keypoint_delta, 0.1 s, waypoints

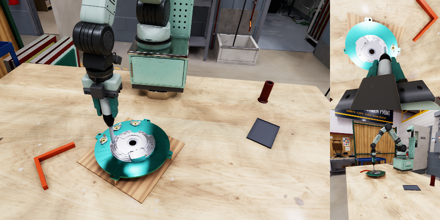R -162 408 498, 0 100 1, -99 0 13, 35. Camera 600, 2 62 78, 100 -3 0

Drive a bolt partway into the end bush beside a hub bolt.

R500504501466500505535500496
